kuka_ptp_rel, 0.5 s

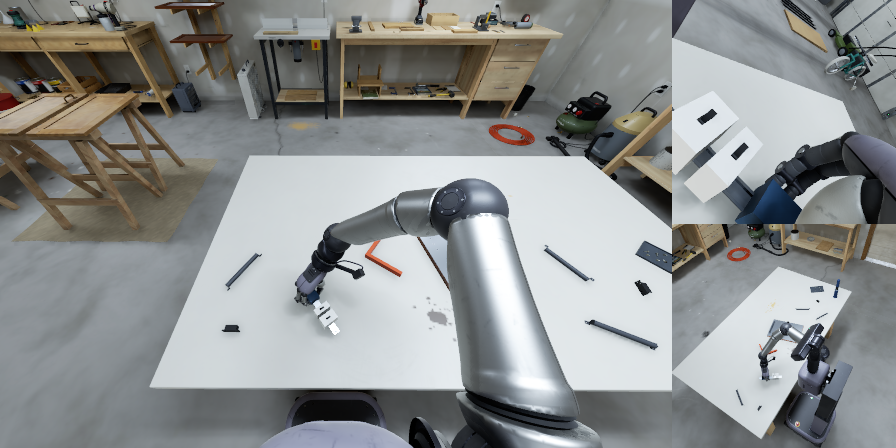R joints 109 7 37 92 -5 -40 -110, 389 64 826, 0 0 -100, -61 79 0, 24, tips 13 21 104, 20 57 105, 5 57 105, -9 36 47. Torso joints 769. Base. Head 0 50. Camera 129 0 1438, 65 0 -76, 0 -100 0

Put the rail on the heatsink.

PTP_REL {A1 5.80, A2 17.53, A3 -8.91, A4 11.13, A5 0.92, A6 8.52, A7 1.54}
GRIP(8.7)
